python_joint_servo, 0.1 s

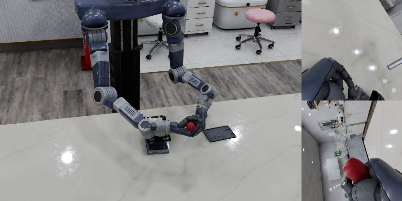R joints 3 46 -33 43 134 -46 29, 665 72 299, -2 80 60, 80 37 -47, 0, tips 35 62 104, 20 35 71, 6 36 68, -9 32 63, -22 31 60. L joints 48 11 -43 89 54 -68 51, 506 101 93, 7 -96 -28, -76 -23 61, 0, tips 18 -40 106, 19 -52 108, 6 -45 63, -10 -43 56, -22 -42 51. Torso joints 591. Base. Camera 1620 -558 1149, -76 32 -57, 38 93 2
right.servo_j([0.053, 0.806, -0.570, 0.745, 2.346, -0.808, 0.508])
right.gripper.move(0.000)
right.move_thumb(0.035, 0.062, 0.104)
right.move_index(0.020, 0.035, 0.071)
right.move_middle(0.006, 0.036, 0.068)
right.move_ring(-0.009, 0.032, 0.063)
right.move_little(-0.022, 0.031, 0.060)
left.servo_j([0.843, 0.192, -0.748, 1.551, 0.936, -1.181, 0.883])
left.gripper.move(0.000)
left.move_thumb(0.018, -0.040, 0.106)
left.move_index(0.019, -0.052, 0.108)
left.move_middle(0.006, -0.045, 0.063)
left.move_ring(-0.010, -0.043, 0.056)
left.move_little(-0.022, -0.042, 0.051)
torso.move(0.591)
base.move(0.000, 0.000, 0.000)

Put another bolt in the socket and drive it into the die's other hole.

right.servo_j([0.102, 0.732, -0.655, 0.909, 2.234, -0.630, 0.608])
right.move_thumb(0.035, 0.063, 0.103)
right.move_index(0.022, 0.045, 0.055)
right.move_middle(0.006, 0.045, 0.057)
right.move_ring(-0.010, 0.043, 0.054)
right.move_little(-0.022, 0.041, 0.049)
left.servo_j([0.833, 0.137, -0.756, 1.623, 0.810, -1.112, 0.950])
left.move_thumb(0.021, -0.056, 0.096)
left.move_index(0.023, -0.037, 0.096)
left.move_ring(-0.011, -0.043, 0.056)
left.move_little(-0.021, -0.041, 0.051)
